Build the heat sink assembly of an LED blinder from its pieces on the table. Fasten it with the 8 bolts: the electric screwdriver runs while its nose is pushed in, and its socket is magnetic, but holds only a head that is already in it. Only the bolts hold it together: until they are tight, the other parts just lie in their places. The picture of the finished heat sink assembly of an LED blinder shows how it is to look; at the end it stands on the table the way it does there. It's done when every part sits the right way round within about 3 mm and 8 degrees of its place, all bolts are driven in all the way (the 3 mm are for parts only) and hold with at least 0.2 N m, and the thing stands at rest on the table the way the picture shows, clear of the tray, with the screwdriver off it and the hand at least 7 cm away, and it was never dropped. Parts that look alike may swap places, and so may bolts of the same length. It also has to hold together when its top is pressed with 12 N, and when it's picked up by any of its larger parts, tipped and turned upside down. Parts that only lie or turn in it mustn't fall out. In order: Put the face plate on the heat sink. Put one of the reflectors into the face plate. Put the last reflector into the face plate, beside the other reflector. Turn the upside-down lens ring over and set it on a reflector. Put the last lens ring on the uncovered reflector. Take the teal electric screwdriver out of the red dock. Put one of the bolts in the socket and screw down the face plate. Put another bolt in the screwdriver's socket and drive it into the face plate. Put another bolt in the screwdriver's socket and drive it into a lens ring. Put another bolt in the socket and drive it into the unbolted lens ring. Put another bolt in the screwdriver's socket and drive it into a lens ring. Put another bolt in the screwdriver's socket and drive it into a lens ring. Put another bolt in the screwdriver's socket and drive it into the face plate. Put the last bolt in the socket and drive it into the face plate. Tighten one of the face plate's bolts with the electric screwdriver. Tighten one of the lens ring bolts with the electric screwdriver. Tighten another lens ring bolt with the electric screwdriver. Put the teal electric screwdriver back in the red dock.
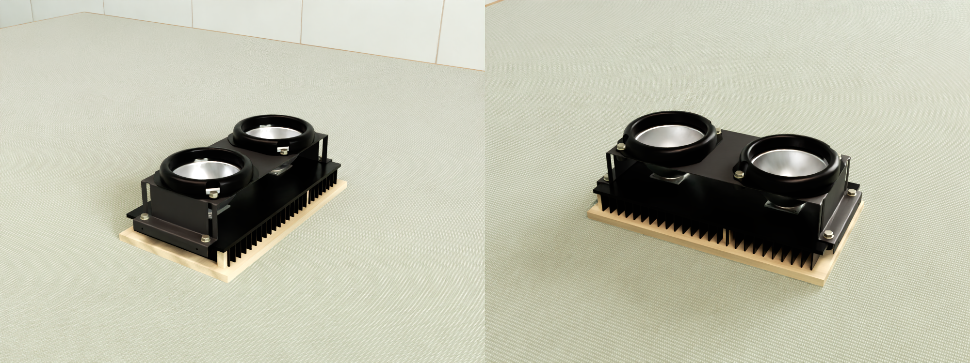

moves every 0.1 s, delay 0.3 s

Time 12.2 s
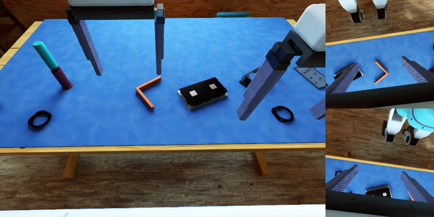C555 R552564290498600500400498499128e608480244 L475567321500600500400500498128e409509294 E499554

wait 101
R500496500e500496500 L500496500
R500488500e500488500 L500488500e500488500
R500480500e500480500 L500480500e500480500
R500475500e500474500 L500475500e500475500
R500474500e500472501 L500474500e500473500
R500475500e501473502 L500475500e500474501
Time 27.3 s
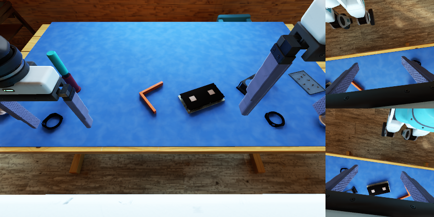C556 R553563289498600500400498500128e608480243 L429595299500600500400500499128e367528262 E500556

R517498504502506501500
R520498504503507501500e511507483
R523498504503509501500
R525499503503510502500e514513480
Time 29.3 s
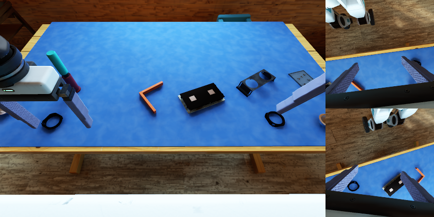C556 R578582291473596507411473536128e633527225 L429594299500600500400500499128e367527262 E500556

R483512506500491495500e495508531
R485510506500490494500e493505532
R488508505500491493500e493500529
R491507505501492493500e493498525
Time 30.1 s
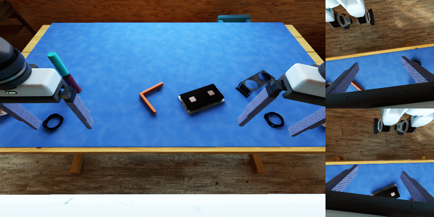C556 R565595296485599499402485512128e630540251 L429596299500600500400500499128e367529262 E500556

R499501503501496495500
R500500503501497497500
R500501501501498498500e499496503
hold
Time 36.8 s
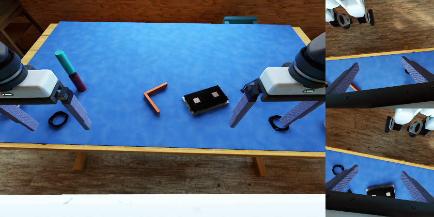C556 R561596300498600500400498498128e625536260 L427596297500600500400500497128e366529263 E500556

R509501495500502500500 L508500506500503500500 B501500515
R517501489500505500500 L516500513500506500500 B508500502
R518500489500506500500 L517500514499506500500 B522500498
R512501494500504500500 L511501511 B538500499
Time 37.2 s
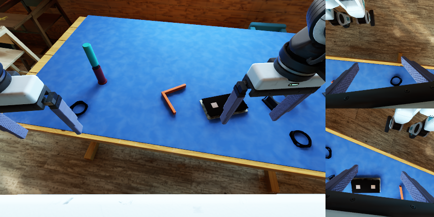C556 R558596303499600500400498493128e622537268 L424596294500600500400500492128e363530254 E500556

R504501499 L504502507500501500500 B549500500
B555500501
B554500501
R500500500 B549500500
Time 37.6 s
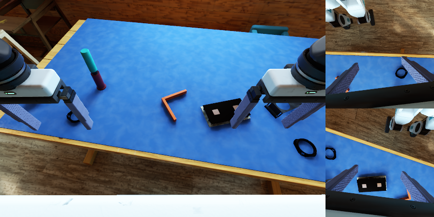C556 R563596299498600500400498500128e625537259 L429596299500600500400500499128e366529259 E500556

R500501499 B539500500
L500500499 B526500500
B510500499
R503498496501501500500 L503498499500501500500 B502500489
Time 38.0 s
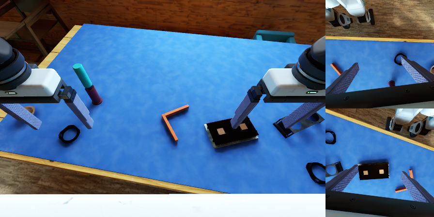C556 R563596299499600500400499500128e626537258 L429596298500600500400500499128e366529259 E500556

R508498492501503500500 L508498504500503500500 B502500472
R515500489500505500500 L516499511500505501500 B506500457
R517502488499506501500 L519501514500506501500 B509500451
R512501491500504501500 L513500509500504500500 B508500455
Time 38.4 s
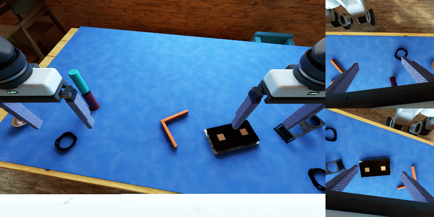C556 R564596298499600500400499501128e626537262 L430596299500600500400500500128e367529262 E500556

R502499497500501500500 L501500501 B506500470
R491499506500497499500 L489500493501497499500
R483500514500495499500 L482500488501494500500
R484500513500495500500 L484500489500495500500
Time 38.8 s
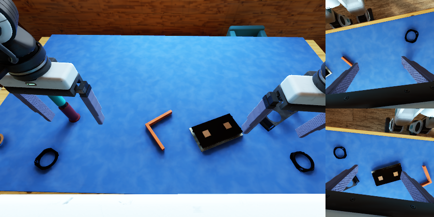C556 R569596293498600500400498508128e629536252 L435596303500600499400500507128e371528270 E500556

R492500507500497500500 L492500493500497500500
R498500502 L498500497
hold
R499500500 L499500500
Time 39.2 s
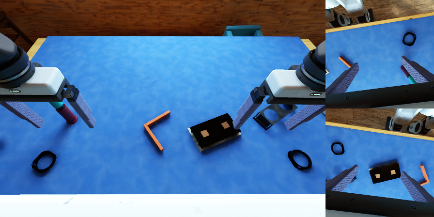C556 R564596298498600500400498502128e627537259 L430596299500600500400500500128e368529264 E500556

hold
R500500500500499500500
hold
R500500500500500500500
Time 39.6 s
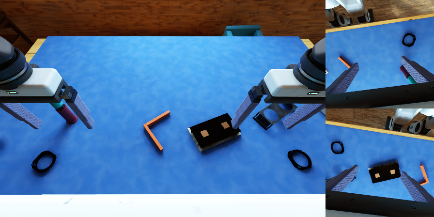C556 R564596298498600500400498501128e626537260 L430596299500600500400500499128e367529263 E500556

R500500500500501500500
hold
R504502503500502500500
R509505507500504500494
R518510514500509500500
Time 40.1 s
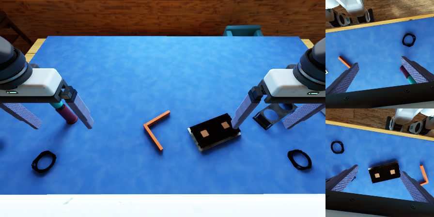C556 R564596298498600500400498501128e626537260 L430596299500600500400500499128e367529263 E500556

R527515520500513500490
R533520525500516500500
R536522528500518500485
R537523529501518500500
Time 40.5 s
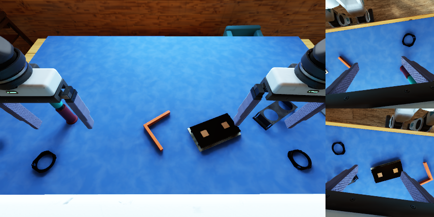C556 R568598302499600500400499509128e627538258 L430596299500600500400500499128e367529263 E500556

R538523528501518500495
R539523529501518499500
R540523530501518499495
R539523529501519499500
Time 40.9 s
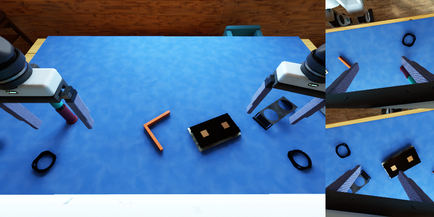C556 R583608313498600500406498534113e628540255 L430596299500600500400500500128e367529263 E500556

R538523527501519500495
R538522527501518500500
R537523528501518499496
R534522528501517499500e488506521
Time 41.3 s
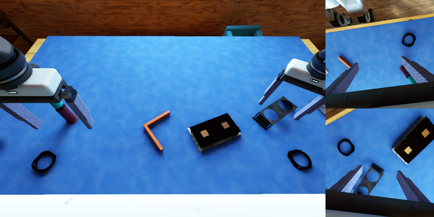C556 R601618324498600500419499559103e627543257 L430596299500600500400500499128e367529263 E500556

R532519526501516499500
R524513521501512499500
R515510514501508500500
R507505508501504500500
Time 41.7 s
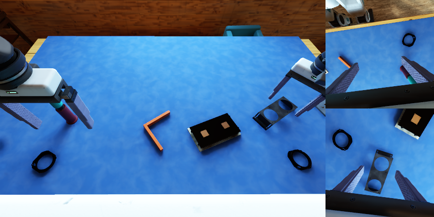C556 R618629337499600500440499580094e622547266 L430596299500600500400500499128e367529263 E500556

R502501503501501499503
hold
hold
R500500500500500500497
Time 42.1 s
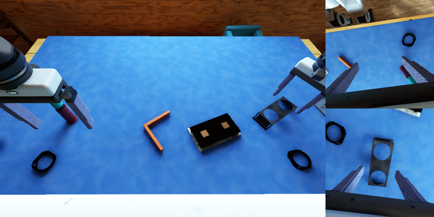C556 R624633341498600501449498586094e619549270 L430596299500600500400500499128e367529263 E500556

hold
hold
hold
R499500500500500500505
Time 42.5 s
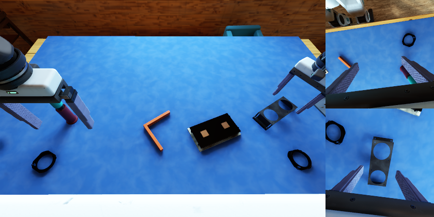C556 R625633342499600501449498586097e619549270 L430596299500600500400500499128e367529263 E500556

hold
hold
hold
hold
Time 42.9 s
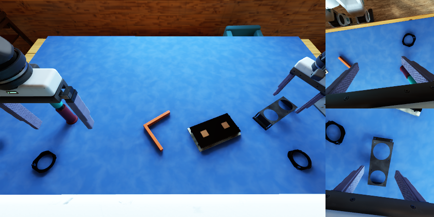C556 R624633342499600501449498586092e619549270 L430596299500600500400500499128e367529263 E500556

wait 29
R499504499
R497509497
R497517497
R498524499
R498526500
R499522500
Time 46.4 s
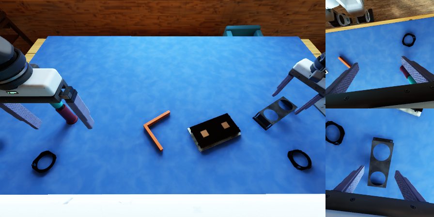C556 R624635341499600501449498586092e619549270 L430596299500600500400500499128e367529263 E500556

R500515500
R500509500
R500505500
hold
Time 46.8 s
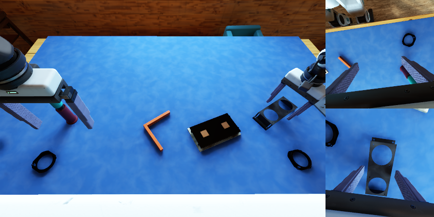C556 R623645341499600501449499586092e617554271 L430596299500600500400500499128e367529263 E500556

hold
R500500500500500500492
hold
hold
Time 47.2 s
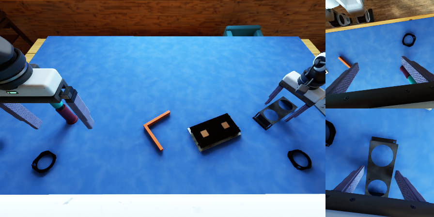C556 R623648341499600501449498586092e616555272 L430596299500600500400500499128e367529263 E500556

R500500500500500500492
hold
R500499500500500500492
hold
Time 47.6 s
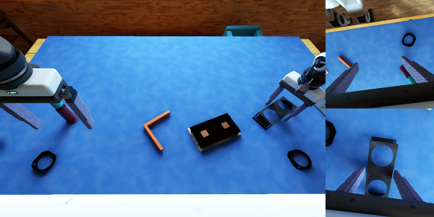C556 R623648341499600501449498586076e616555272 L430596299500600500400500499128e367529263 E500556

R500500501500500500492
hold
hold
hold
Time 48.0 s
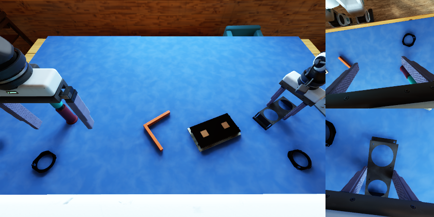C556 R623648341499600501449499586072e616555272 L430596299500600500400500499128e367529263 E500556

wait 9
R500499500
R500494500
R499488500
R499477500
R499467499
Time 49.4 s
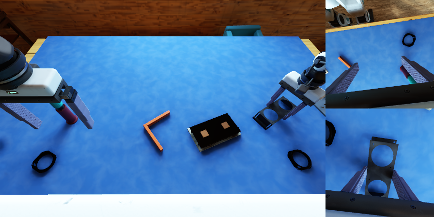C556 R623647341499600501449499586072e616555272 L430596299500600500400500499128e367529263 E500556

R497463498
R491465496
R480473494499501501500
R469482491499502501500
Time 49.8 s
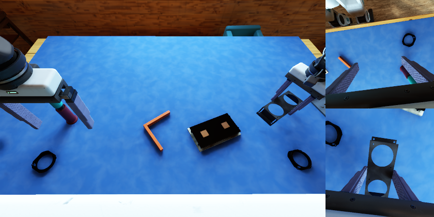C556 R622634340499600502449498586072e620549269 L430596299500600500400500499128e367529263 E500556

R460491489500502500500
R455498487500503500500
R453502486
R452502486499502501500
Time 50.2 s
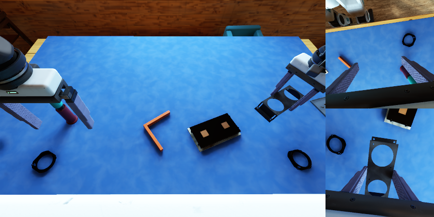C556 R612626338499600501451498587072e622546266 L430596299500600500400500499128e367529263 E500556

R452502486499503501500
R452502486500503501500e494501509
R454502486500503501500
R455501486500503500500
